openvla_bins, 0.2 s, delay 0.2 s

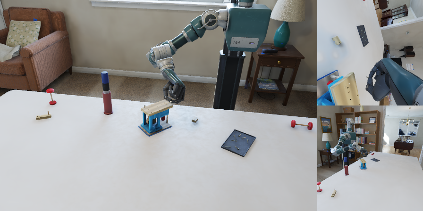R 50 -8 1044, -32 95 -4, 87 28 -40, 0, tips 18 40 106, 19 53 108, 7 43 71, -10 41 63, -22 40 57. Base. Camera 662, 1 -86 -51

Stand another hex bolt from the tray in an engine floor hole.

106 121 133 115 112 122 1 128 128 128 128 128 128 128 128 128 128 128 128 128 128 128 128 128 128
